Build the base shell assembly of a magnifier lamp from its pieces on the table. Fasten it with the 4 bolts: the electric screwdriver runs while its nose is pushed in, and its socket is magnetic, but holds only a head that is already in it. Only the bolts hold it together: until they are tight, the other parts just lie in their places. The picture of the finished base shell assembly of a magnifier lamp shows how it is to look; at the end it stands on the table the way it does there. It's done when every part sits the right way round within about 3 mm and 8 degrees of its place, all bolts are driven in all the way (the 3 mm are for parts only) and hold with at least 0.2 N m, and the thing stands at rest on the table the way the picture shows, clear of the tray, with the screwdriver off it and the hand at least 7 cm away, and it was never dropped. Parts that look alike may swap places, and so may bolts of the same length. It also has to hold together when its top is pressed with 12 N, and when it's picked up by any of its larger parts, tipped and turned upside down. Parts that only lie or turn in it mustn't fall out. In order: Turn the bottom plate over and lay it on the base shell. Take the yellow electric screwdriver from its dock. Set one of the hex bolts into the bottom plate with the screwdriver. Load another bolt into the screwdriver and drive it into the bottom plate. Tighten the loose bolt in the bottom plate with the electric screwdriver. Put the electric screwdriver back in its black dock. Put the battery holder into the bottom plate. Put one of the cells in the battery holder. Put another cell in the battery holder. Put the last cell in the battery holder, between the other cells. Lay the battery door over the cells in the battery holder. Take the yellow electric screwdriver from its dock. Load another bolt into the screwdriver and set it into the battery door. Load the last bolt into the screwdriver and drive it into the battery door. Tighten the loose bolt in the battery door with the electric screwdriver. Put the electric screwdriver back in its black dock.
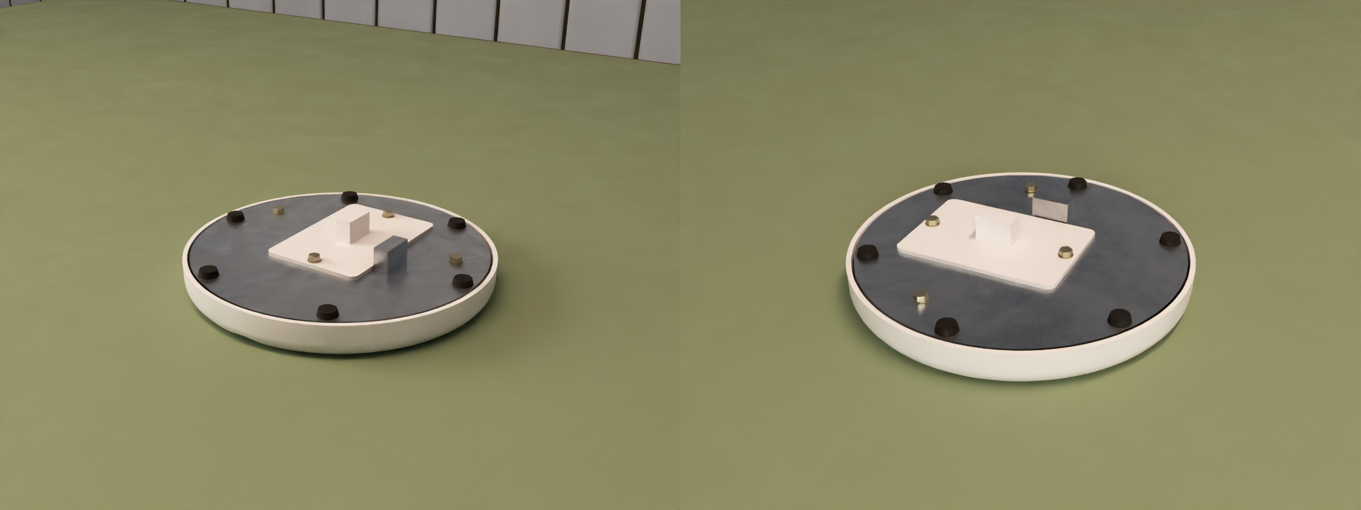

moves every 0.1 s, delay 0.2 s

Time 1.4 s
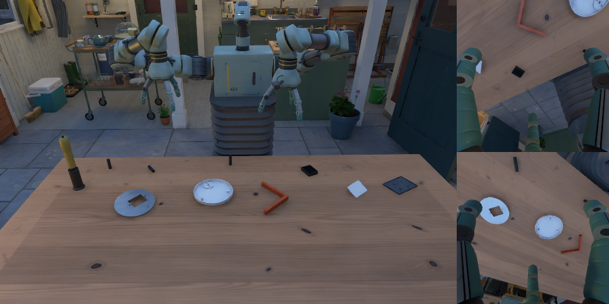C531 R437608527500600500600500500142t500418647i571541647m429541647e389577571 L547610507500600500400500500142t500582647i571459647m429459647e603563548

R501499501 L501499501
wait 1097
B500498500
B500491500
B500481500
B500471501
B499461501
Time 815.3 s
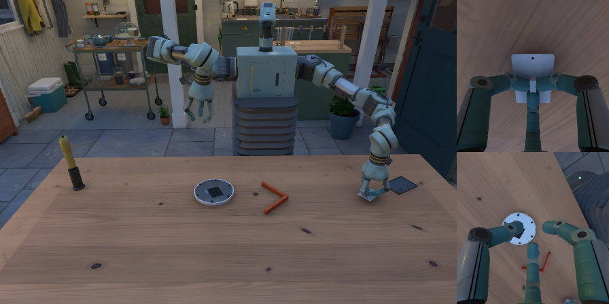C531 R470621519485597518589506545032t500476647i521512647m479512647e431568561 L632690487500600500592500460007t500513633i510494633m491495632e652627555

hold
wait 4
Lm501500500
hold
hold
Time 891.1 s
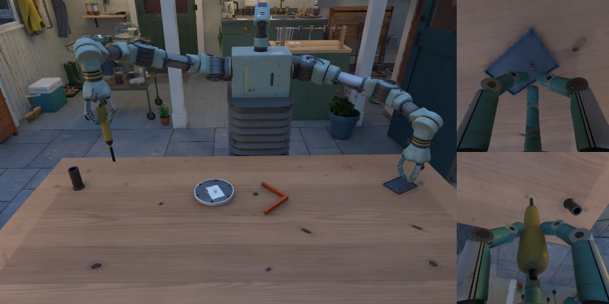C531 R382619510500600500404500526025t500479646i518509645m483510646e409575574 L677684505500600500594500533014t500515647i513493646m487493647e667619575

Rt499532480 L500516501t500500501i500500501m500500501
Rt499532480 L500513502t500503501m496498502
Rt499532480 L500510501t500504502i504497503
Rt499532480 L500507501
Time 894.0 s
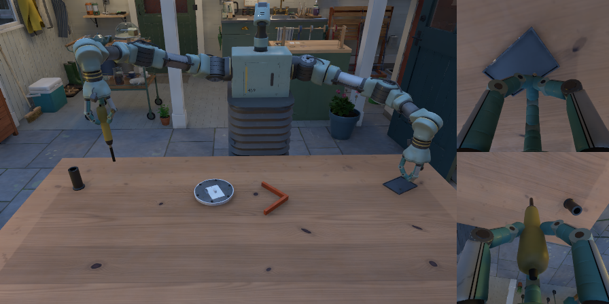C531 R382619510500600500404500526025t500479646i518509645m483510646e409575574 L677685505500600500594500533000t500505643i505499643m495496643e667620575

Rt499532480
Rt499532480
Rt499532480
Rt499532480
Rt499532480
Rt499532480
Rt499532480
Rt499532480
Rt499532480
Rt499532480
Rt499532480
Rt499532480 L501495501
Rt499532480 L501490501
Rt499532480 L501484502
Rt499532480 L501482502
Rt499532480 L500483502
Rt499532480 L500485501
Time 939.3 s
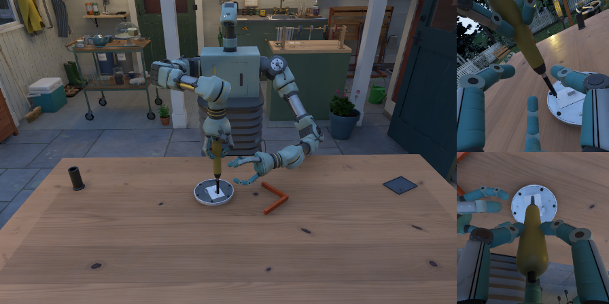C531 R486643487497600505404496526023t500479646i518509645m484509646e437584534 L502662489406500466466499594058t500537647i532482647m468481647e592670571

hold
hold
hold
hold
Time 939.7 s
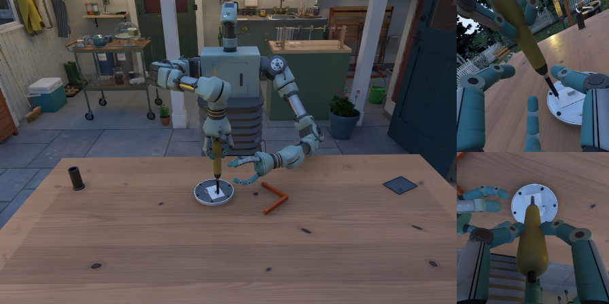C531 R486643487497600505404496526023t500479646i518509645m484509646e437585534 L502662489406500466466499594058t500537647i532482647m468481647e592670571

hold
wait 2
Rt501532480
Rt501532480
Rt501532480
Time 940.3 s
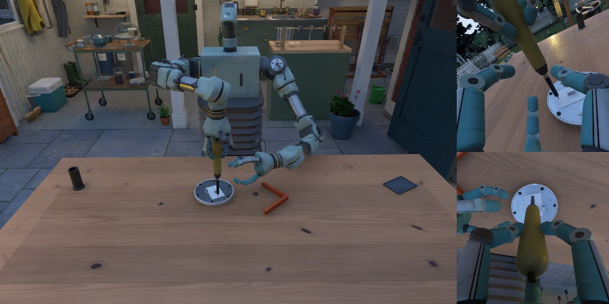C531 R486643487497600505404496526023t500479646i518509645m484509646e437585534 L502662489406500466466499594058t500537647i532482647m468481647e592670571

Rt501532480
Rt501532480
Rt501532480
Rt501532480
Rt501532480
Rt501532480
Rt501532480
Rt501532480
Rt501532480i467478474
Rt501532480
Rt501532480
Rt501532480i467478473
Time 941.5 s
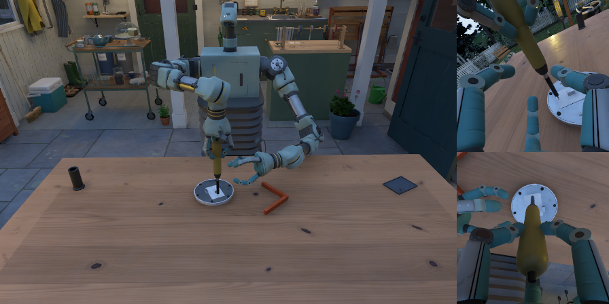C531 R486643487497600505404496526023t500479646i518509645m484509646e437585534 L502662489406500466466499594058t500537647i532482647m468481647e592670571

hold
Rt501531480
Rt501531480m532479475
Rt501531480
Rt501531480
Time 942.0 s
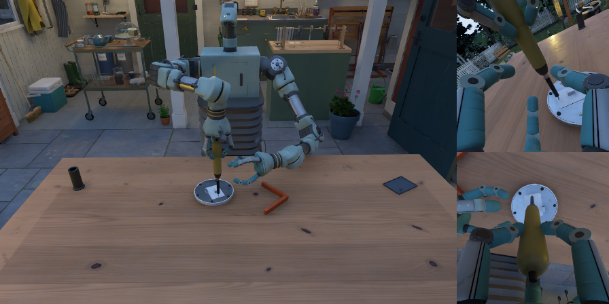C531 R486643487497600505404496526023t500479646i518509645m484509646e437585534 L502662489406500466466499594058t500537647i532482647m468481647e592670571

Rt501531481
Rt501531481
Rt501531481
Rt501531481
Rt501531481
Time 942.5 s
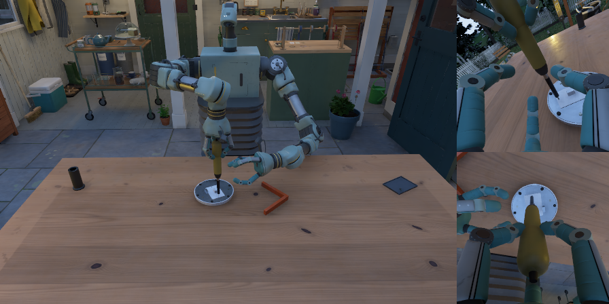C531 R486643487497600505404496526023t500480645i518509645m484509646e437585534 L502662489406500466466499594058t500537647i532482647m468481647e592670571

Rt501531481
Rt501531481
Rt501531481
Rt501531481
Rt501531481
Rt501531481
Rt501531481
Rt501531481
Rt501531481
Rt501531481
Rt501531481
Rt501531481
Rt501531481
Rt501531481
Rt501531481
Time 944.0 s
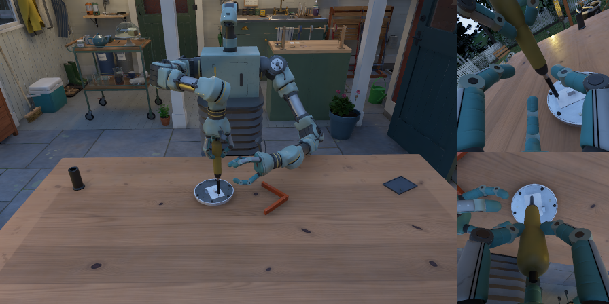C531 R486643487497600505404496526023t500480645i518509645m484509646e437585534 L502662489406500466466499594058t500537647i532482647m468481647e592670571

Rt501531481
Rt501531481
Rt501531481
Rt501531481
Rt501531481
Rt501531481
Rt501531481
Rt501531481
Rt501531481
Rt501531481
Rt501531481
Rt501531481
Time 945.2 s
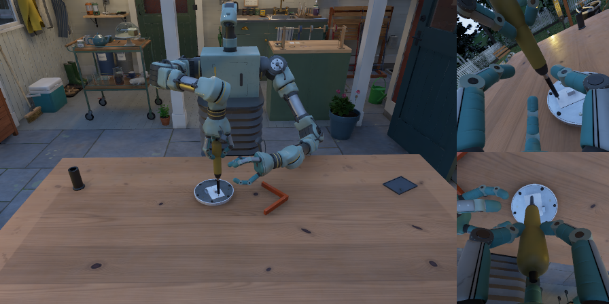C531 R486643487497600505404496526023t500480645i518509645m484509646e437585534 L502662489406500466466499594058t500537647i532482647m468481647e592670571

Rt501531481
Rt501531481
Rt501531481
Rt501531481
Rt501531481
Rt501531481
Rt501531481
Rt501531481
Rt501531481
Rt501531481
Rt501531481
Rt501531481
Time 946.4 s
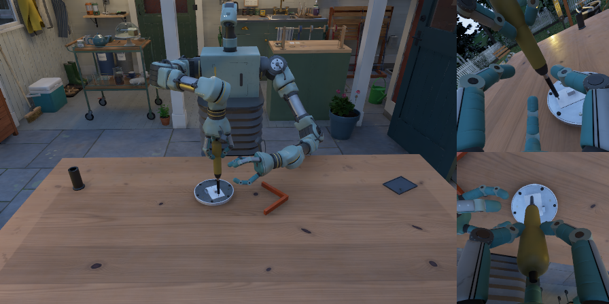C531 R486643487497600505404496526023t500480645i518509645m484509646e437585534 L502662489406500466466499594058t500537647i532482647m468481647e592670571

Rt501531481
Rt501531481i466479472
Rt501531481
Rt501531481
Rt501531481
Rt501531481i467478472
Rt501531481m533480475
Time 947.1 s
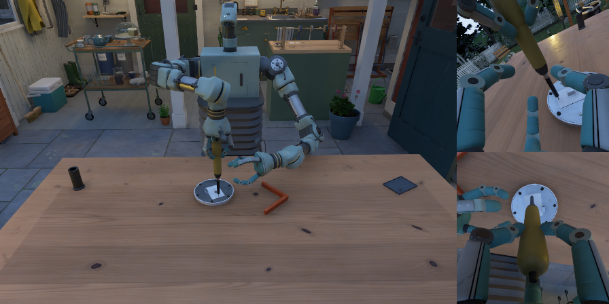C531 R486643487497600505404496526023t500480645i517510645m483509646e437585534 L502662489406500466466499594058t500537647i532482647m468481647e592670571

Rt501531481
Rt501531481
Rt501531481
Rt501531481
Rt501531481
Rt501531481
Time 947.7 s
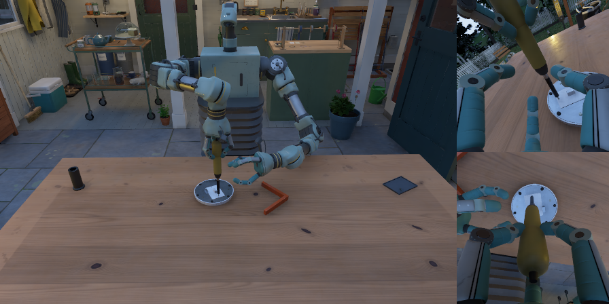C531 R486643487497600505404496526023t500480645i518509645m484509646e437585534 L502662489406500466466499594058t500537647i532482647m468481647e592670571

Rt501531481
Rt501531481
Rt501531481
Rt501531481
Rt501531481
Rt501531481
Rt501531481
Rt501531481
Rt501531481
Rt501531481
Rt501531481
Rt501531481
Rt501531481
Rt501531481
Rt501531481
Rt501531481
Rt501531482
Rt501531482
Rt501531482
R499498501t501531481
R498499501t501531481
Rt501531481
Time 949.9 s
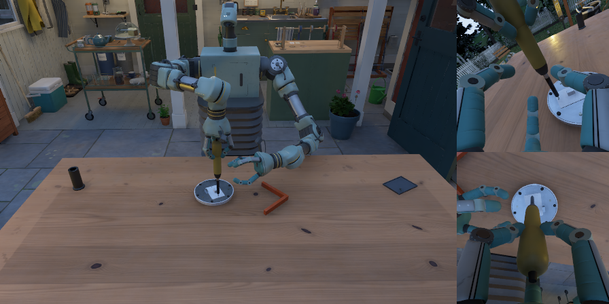C531 R486643487497600505404496526023t500480646i518509645m484509646e437585534 L502662489406500466466499594058t500537647i532482647m468481647e592670571

R498500501t501531481
Rt501531481
Rt501531481
R500498502t501531481i466478472
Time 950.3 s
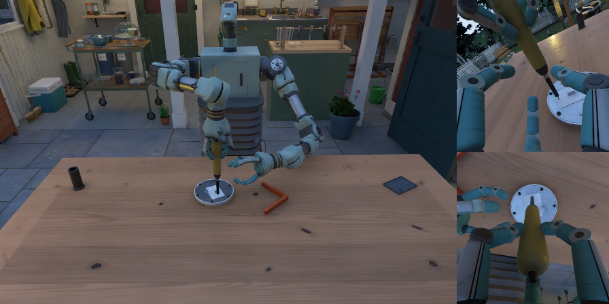C531 R486644487497600505404496526023t500480646i518509645m484509646e437585534 L502662489406500466466499594058t500537647i532482647m468481647e592670571

R500499502t501531481
Rt501531481
R500499502t501531481
R500499502t501531481
Rt501531481
R500500502t501531481
Rt501531481
R500501502t501531481
Rt501531481
Rt501531481
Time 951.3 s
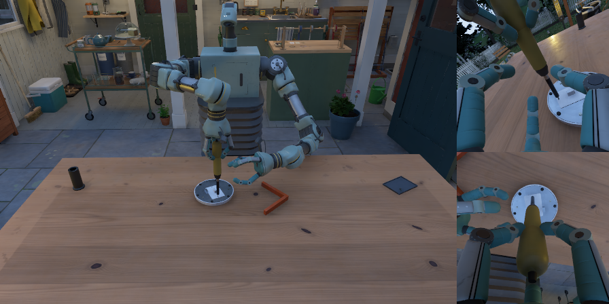C531 R486644487497600505404496526023t500480646i518509645m484509646e437585533 L502662490406500466466499594058t500537647i532482647m468481647e592670571

Rt501531481
Rt501531481
Rt501531481
Rt501531481
Rt501531481
Rt501531481
Rt501531481
Rt501531481m532481475
Rt501531481
Rt501531481
Rt501531481
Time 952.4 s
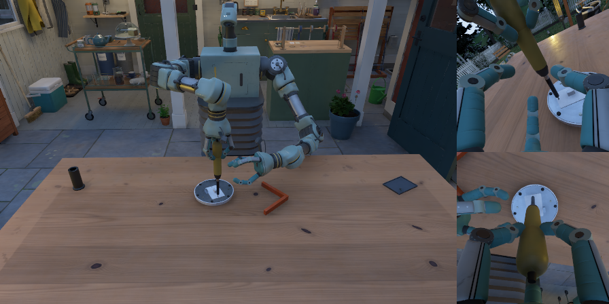C531 R486644487497600505404496526023t500480646i518509645m484509646e437585533 L502662489406500466466499594058t500537647i532482647m468481647e592670570

Rt501531481
Rt501531481
Rt501531481
R498500501t501531481
R498498501t501531481
R498496501t501531481
R499495502t501531481
R499493502t501531481
Rt501531481
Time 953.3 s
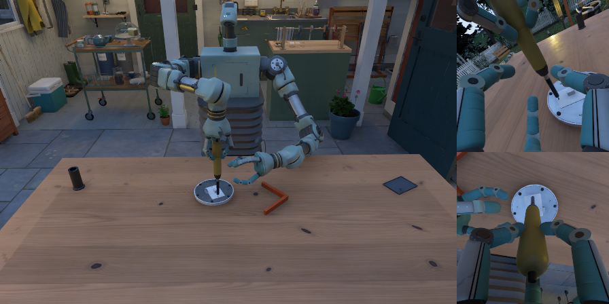C531 R486644487497600505404496526023t500480646i518509645m484509646e437585533 L502662489406500466466499594058t500537647i532482647m468481647e592670570

Rt501531481
Rt501531481
Rt501531481
Rt501531481
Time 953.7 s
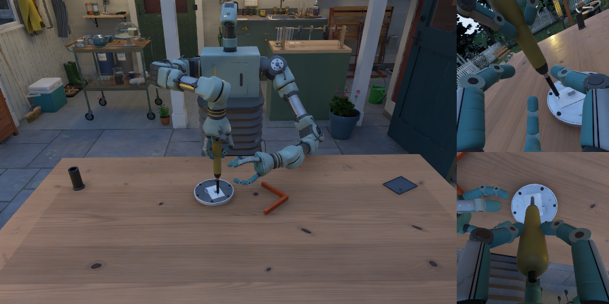C531 R486643487497600505404496526023t500479646i518509645m484509646e437585534 L502662489406500466466499594058t500537647i532482647m468481647e592670571

Rt501531481
Rt501531481
Rt501531481
Rt501531481
Rt501531481
Rt501531481
Rt501531481
Rt501531481
Rt501531481
Rt501531481m531480476
Rt501531481
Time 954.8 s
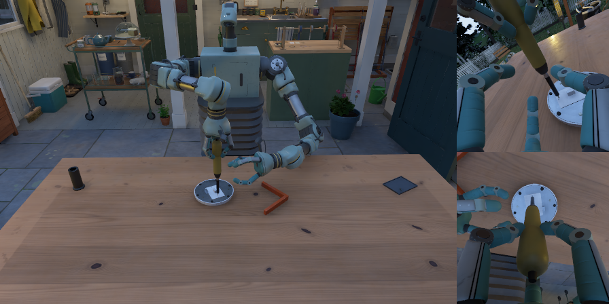C531 R486643487497600505404496526023t500479646i518509645m484509646e437585534 L502662489406500466466499594058t500537647i532482647m468481647e592670571

Rt501531482
Rt501531482
Rt501531481
Rt501531481
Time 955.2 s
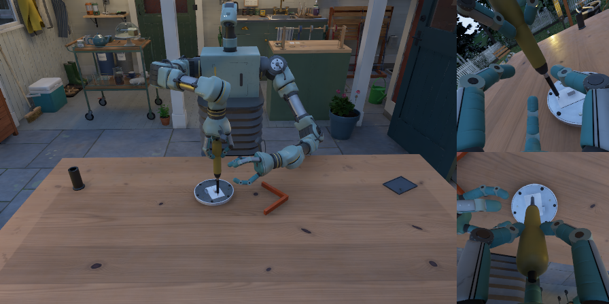C531 R486643487497600505404496526023t500479646i518509645m484509646e437585534 L502662489406500466466499594058t500537647i532482647m468481647e592670571

Rt501531481
Rt501531481
Rt501531481
Rt501531481
Rt501531481
Rt501531481
Rt501531481
Rt501531481
Rt501531481
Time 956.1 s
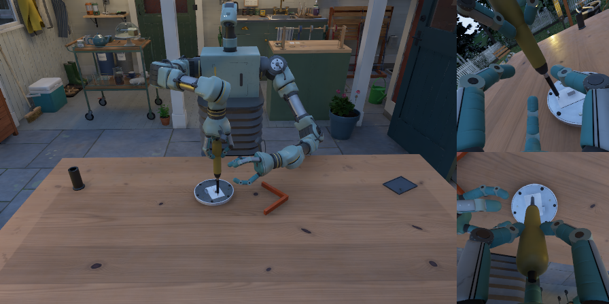C531 R486643487497600505404496526023t500479646i518509645m484509646e437585534 L502662489406500466466499594058t500537647i532482647m468481647e592670571

Rt501531481
Rt501531481
Rt501531481
Rt501531481
Rt501531481
Rt501531481
Rt501531481m531481476
Rt501531481
Rt501531481i466477471
Rt501531481
Rt501531481
Rt501531481i466478472
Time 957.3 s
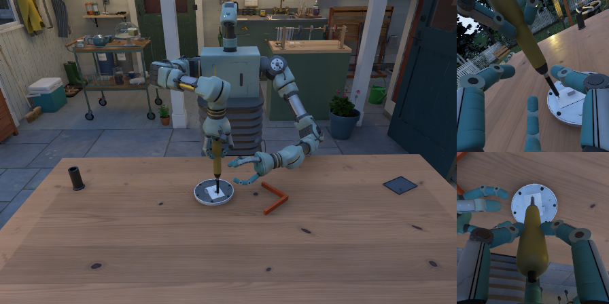C531 R486643487497600505404496526023t500479646i518509645m484509646e437585534 L502662489406500466466499594058t500537647i532482647m468481647e592670571

Rt501531481
Rt501531481
Rt501531481
Rt501531481
Rt501531481
Rt501531481
Rt501531481
Rt501531481
Rt501531481
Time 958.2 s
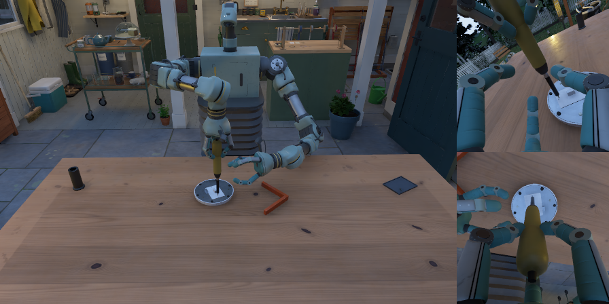C531 R486643487497600505404496526023t500479646i518509645m484509646e437585534 L502662489406500466466499594058t500537647i532482647m468481647e592670571

Rt501531481
Rt501531481
Rt501531481
Rt501531481
Rt501531481
Rt501531481
Rt501531481
Rt501531481
Rt501531481
Rt501531481
Rt501531481
Rt502531481
Rt502531481
Rt502531481
Rt502531481
Rt502531481
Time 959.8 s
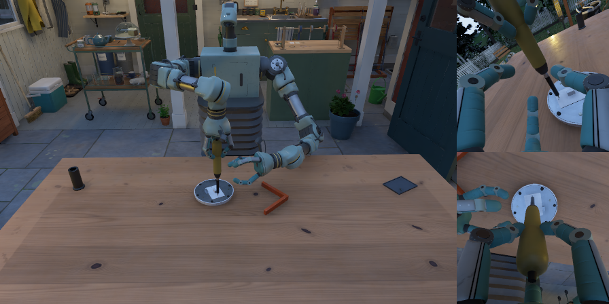C531 R486643487497600505404496526023t500479646i518509645m484509646e437585534 L502662489406500466466499594058t500537647i532482647m468481647e592670571

Rt502531481
Rt502531481
Rt502531481
Rt502531481
Rt502531481m531481477
Rt502531481
Rt502531481
Rt502531481
Rt502531481
Rt502531481
Rt502531481
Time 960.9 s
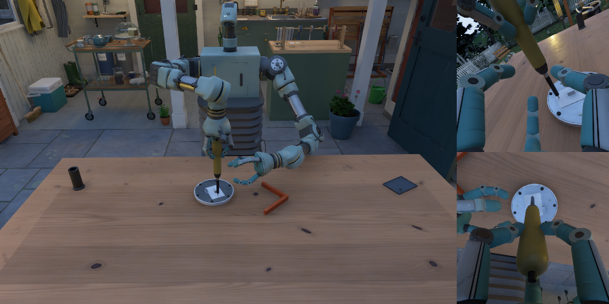C531 R486643487497600505404496526023t500479646i518509645m484509646e437585534 L502662489406500466466499594058t500537647i532482647m468481647e592670571

Rt502531481
Rt502531481
Rt502531481
Rt502531481
Rt502531481
Rt502531481
Rt502531481
Rt502531481
Rt502531481
Rt502531481
Rt502531481
Rt502531481
Rt502531481
Rt502531481
Rt502531481
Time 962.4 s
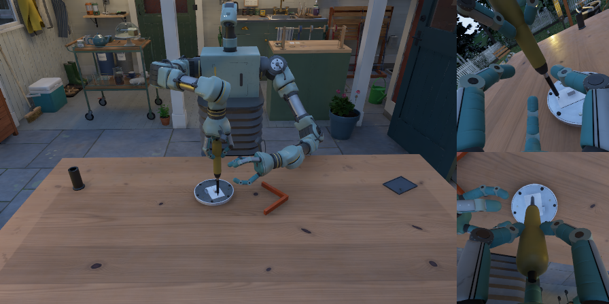C531 R486643487497600505404496526023t500479646i518509645m484509646e437585534 L502662489406500466466499594058t500537647i532482647m468481647e592670571

Rt502531481
R500498501t502531481
Rt502531481
R500498500t502531481
Rt502531481
Rt502531481
R500499501t502531481
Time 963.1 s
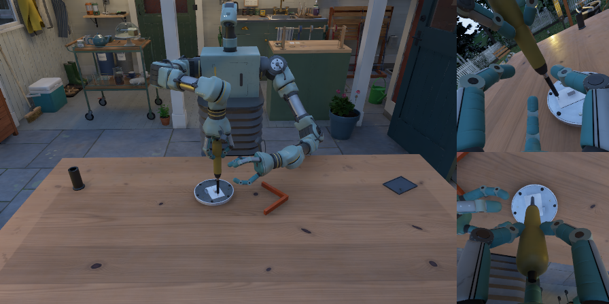C531 R486643487497600505404496526023t500479646i518509645m484509646e437585534 L502662489406500466466499594058t500537647i532482647m468481647e592670571

Rt502531481m530481477
Rt502531481
Rt502531481
Rt502531481
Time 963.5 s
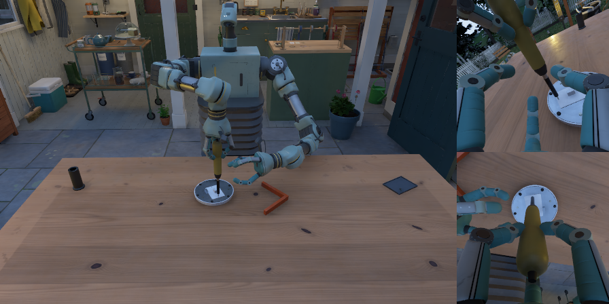C531 R486643487497600505404496526023t500479646i518509645m484509646e438585534 L502662489406500466466499594058t500537647i532482647m468481647e592670571

Rt502531481
Rt502531481
Rt502531481
Rt502531481
Rt502531481
Rt502531481
Rt502531481
Rt502531481
Rt502531481
Rt502531481
Rt502531481
